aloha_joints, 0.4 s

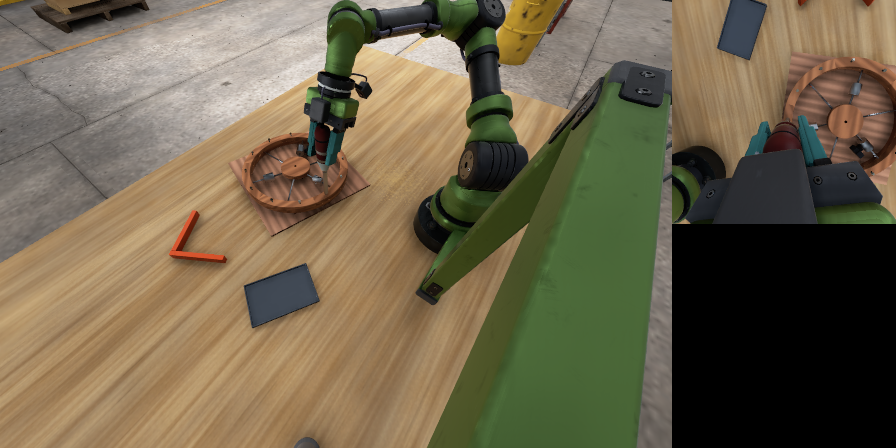R joints 59 67 110 122 -78 88 -48, 304 129 176, -1 36 -93, 100 0 -1, 39. Camera 23 444 534, 34 -44 -83, -79 -61 0
[1.023, 1.166, 1.921, 2.128, -1.355, 1.540, -0.846, 0.42]

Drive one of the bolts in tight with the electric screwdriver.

[1.023, 1.177, 1.906, 2.140, -1.364, 1.524, -0.838, 0.31]
